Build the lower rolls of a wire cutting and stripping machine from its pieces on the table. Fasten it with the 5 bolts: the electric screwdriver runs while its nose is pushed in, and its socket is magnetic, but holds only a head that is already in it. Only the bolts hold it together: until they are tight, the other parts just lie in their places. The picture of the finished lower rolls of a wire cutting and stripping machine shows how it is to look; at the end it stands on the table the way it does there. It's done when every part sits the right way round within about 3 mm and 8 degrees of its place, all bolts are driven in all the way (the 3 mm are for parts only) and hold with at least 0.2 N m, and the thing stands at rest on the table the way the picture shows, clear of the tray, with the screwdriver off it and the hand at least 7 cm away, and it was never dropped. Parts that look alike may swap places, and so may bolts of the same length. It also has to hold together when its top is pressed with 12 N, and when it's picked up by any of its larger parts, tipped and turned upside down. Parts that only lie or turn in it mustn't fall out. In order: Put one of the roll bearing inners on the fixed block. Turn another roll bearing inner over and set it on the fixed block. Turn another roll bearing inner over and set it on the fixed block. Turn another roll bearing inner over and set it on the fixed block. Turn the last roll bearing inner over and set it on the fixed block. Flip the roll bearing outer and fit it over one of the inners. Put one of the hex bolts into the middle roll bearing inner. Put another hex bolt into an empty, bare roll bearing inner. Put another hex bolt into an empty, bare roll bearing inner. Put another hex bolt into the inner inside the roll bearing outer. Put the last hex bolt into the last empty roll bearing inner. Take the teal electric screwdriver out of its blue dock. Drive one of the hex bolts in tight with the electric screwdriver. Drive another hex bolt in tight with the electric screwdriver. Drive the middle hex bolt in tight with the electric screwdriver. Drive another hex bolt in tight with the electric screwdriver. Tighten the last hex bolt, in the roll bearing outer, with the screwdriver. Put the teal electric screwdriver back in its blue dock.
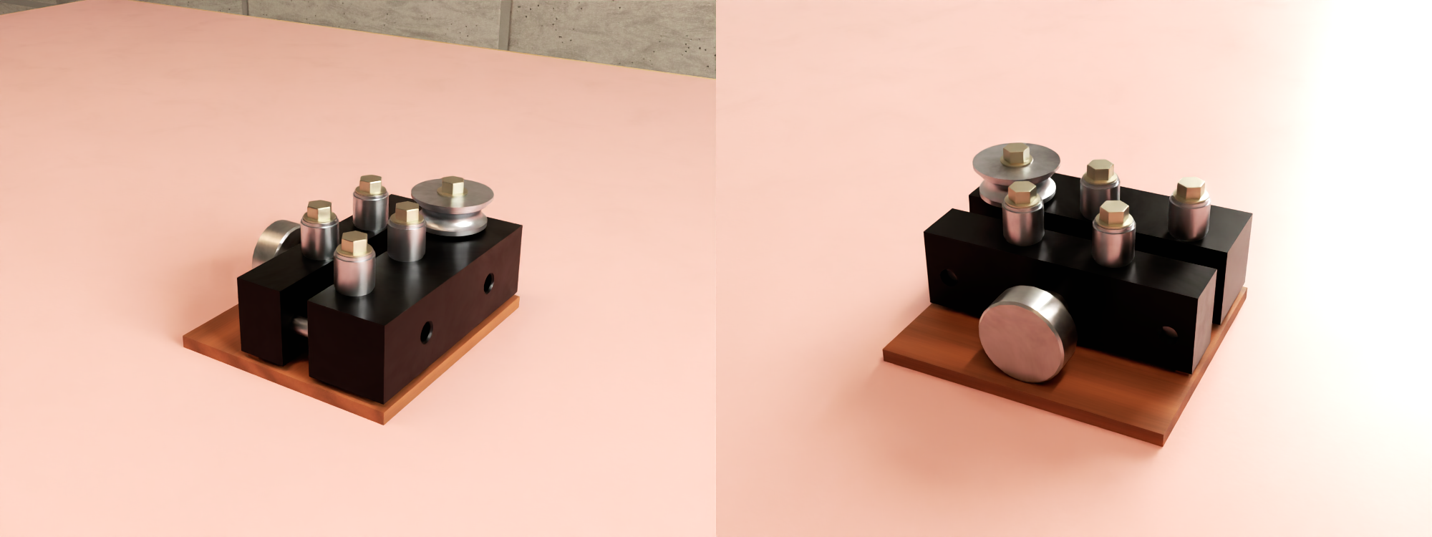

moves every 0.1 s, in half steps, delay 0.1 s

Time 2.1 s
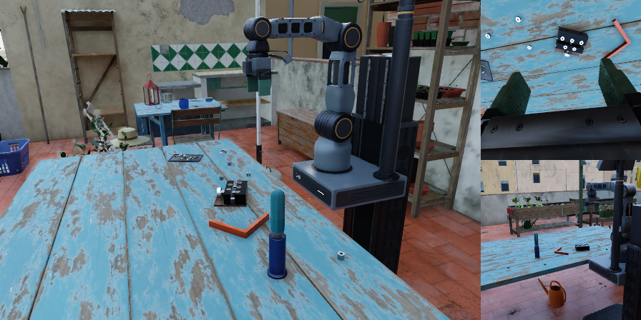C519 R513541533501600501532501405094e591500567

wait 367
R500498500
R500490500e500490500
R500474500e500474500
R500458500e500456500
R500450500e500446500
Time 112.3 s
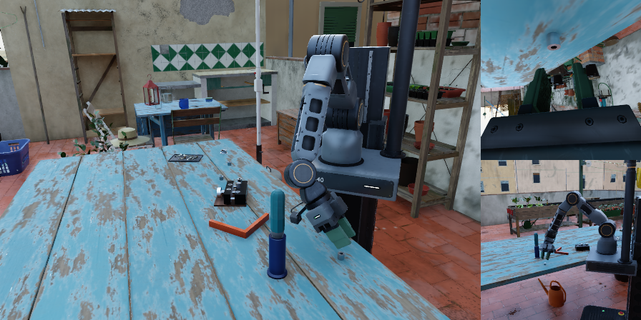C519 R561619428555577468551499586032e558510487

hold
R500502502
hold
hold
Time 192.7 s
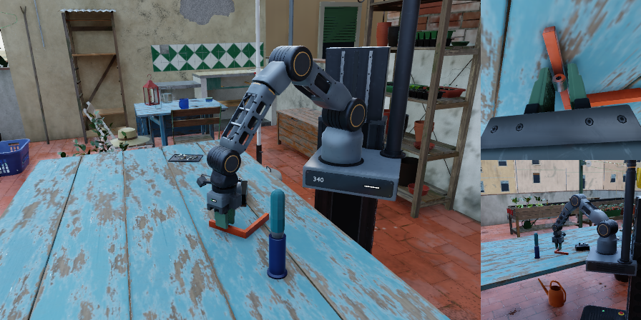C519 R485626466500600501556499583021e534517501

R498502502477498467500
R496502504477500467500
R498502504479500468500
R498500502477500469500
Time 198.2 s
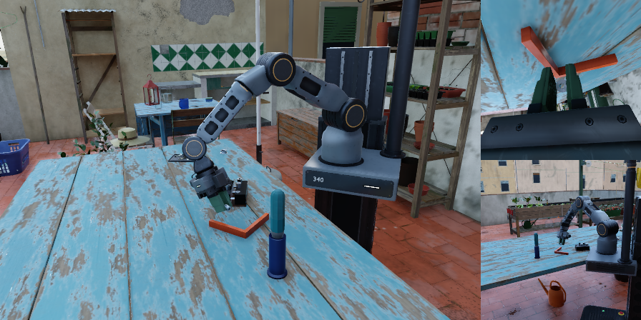C519 R485617474539589477563492577016e525521512

R508492535530512523500
R506492535530512523500
R507492533530512521500
R505492531530512521500
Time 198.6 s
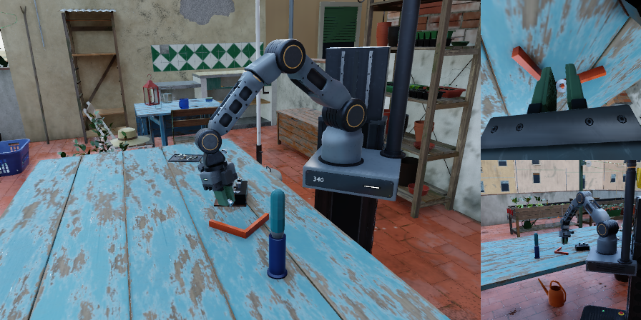C519 R486616482522597495571488570016e532512512

R507492531530510521500
R507492533530510521500
R507492533530512521500
R507490531530512523500
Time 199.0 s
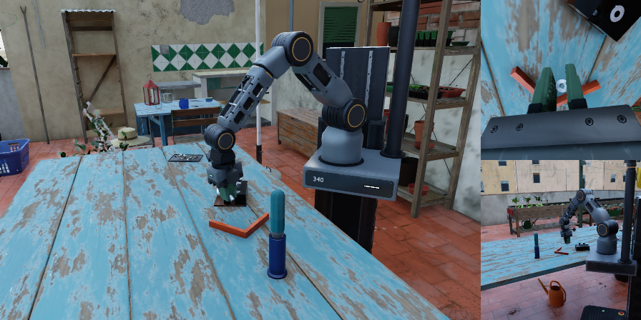C519 R488614488507599514578485561016e537507511

R508490533530512523500
R508490533530512521500
R508492535530512521500
R508492535530512521500
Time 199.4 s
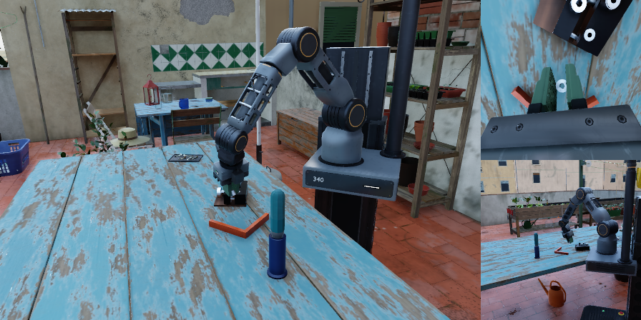C519 R489612495493594535585487551016e542504510

R508492535530512523500
R508492535530512523500
R510492537530512521500
R510492539530512521500
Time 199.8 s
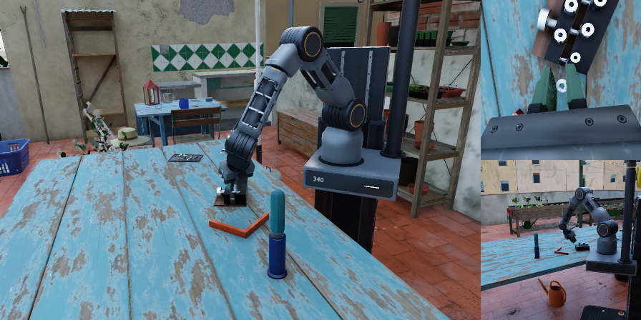C519 R491610503482582554591492542016e544504507

R512498541530512521500
R512504541528510521500
R509514529521506514500
R506520515509504507500
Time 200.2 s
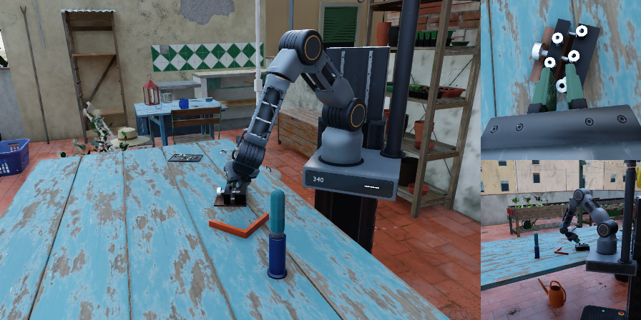C519 R493610511476566571594499534016e543506505

R504516504504502502500
hold
R500502500
hold
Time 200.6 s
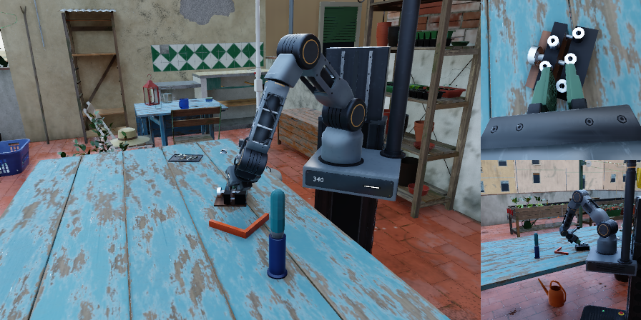C519 R493613512475564573595500533016e541509503

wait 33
R500502500
R498508500
R498512500
R498512502
R500508502
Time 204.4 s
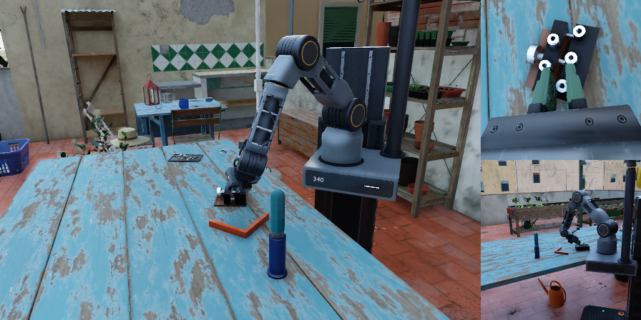C519 R493614512475564573595499533016e540510502

R500506500
R500504498
hold
hold
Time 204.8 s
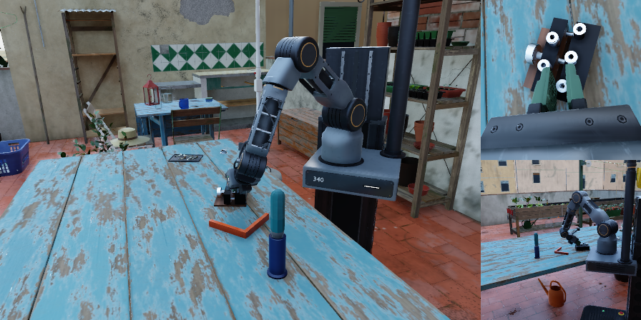C519 R493615512475564573595500533016e540511502

hold
hold
hold
R500502500500500500515
R500502500500500500508
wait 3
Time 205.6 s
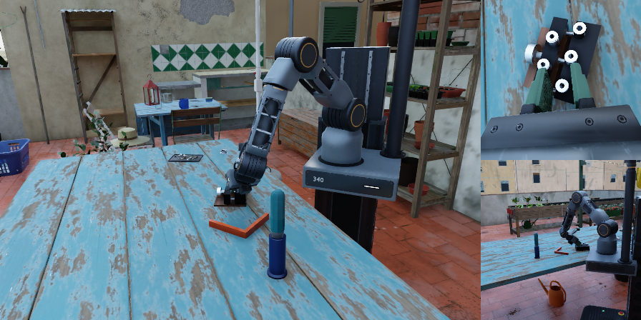C519 R493616512475564573595500533024e540511502

hold
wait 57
R500494500
R498474500498502502500
R497456508495504508505
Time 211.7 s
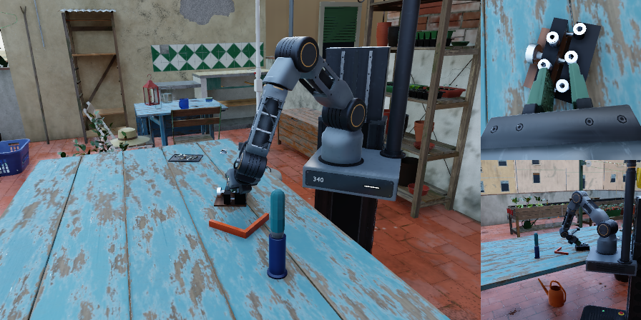C519 R493615512475564573595500532024e540511502

R497448528490514515500
R495452548488522521504
R493464562487530523500
R493478568490532521503
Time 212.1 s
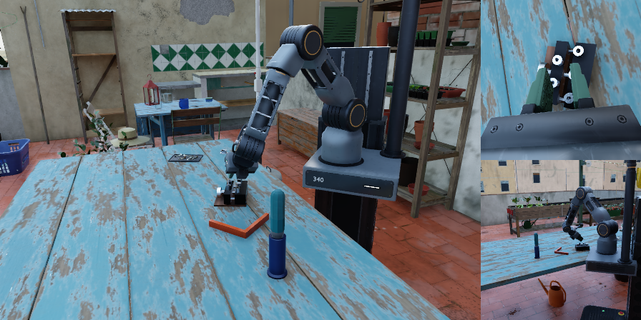C519 R492605519476566571597513521029e544503509

R492490572492534519500
R490496569492534519503
R491500567492534521500
R493504562492532521500
